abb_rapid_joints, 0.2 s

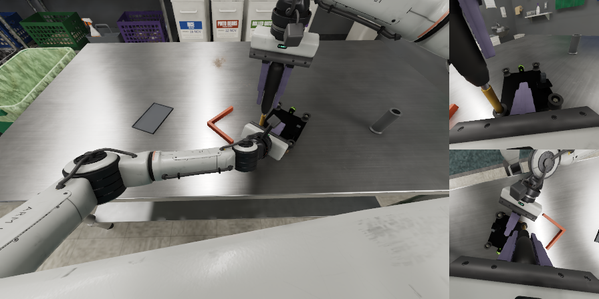R joints 95 39 -82 92 -86 101 -98, 491 -194 171, 0 0 -100, 47 88 0, 34. L joints 59 -3 -94 83 -2 -43 -108, 493 -270 44, 61 -68 -40, -75 -67 0, 0. Torso joints 284. Camera 139 -12 481, 55 -9 -83, -17 -99 0
T_ROB_R: MoveAbsJ [94.7,39.1,-82.1,92.3,-85.7,100.6,-98.1], vmax, fine, tool0;
T_ROB_R: g_MoveTo 34.4;
T_ROB_L: MoveAbsJ [58.8,-3.3,-94.3,82.9,-1.9,-43.1,-108.1], vmax, fine, tool0;
T_ROB_L: g_MoveTo 0.0;
Set_torso [283.9];

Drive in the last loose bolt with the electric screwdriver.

T_ROB_R: MoveAbsJ [94.3,39.5,-82.2,92.6,-86.1,99.9,-98.2], vmax, fine, tool0;
T_ROB_R: g_MoveTo 24.5;
T_ROB_L: MoveAbsJ [59.0,-3.3,-94.4,82.7,-1.2,-43.1,-108.3], vmax, fine, tool0;
